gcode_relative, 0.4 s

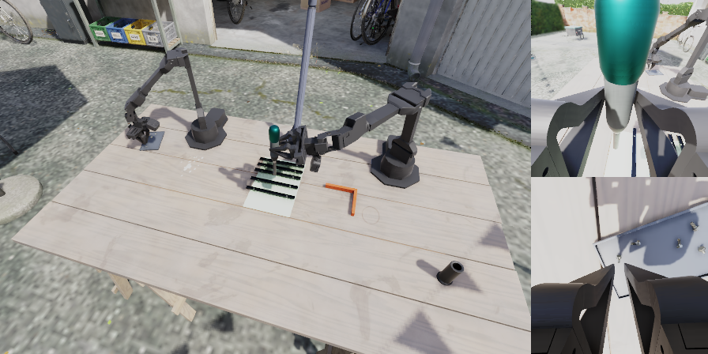R 217 -724 796, 0 0 -100, -100 -5 0, 11. L 412 5 1091, 12 -96 -26, -99 -13 0, 29. Camera 1066 196 1683, -64 -22 -73, -29 96 -3

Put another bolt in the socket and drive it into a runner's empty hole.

T1 G91 G1 X0.8 Y0.0 Z-14.7 A-0.4 B0.1 C-2.3 S10.7
T2 G91 G1 X0.0 Y0.0 Z0.0 A0.0 B0.0 C0.0 S19.0
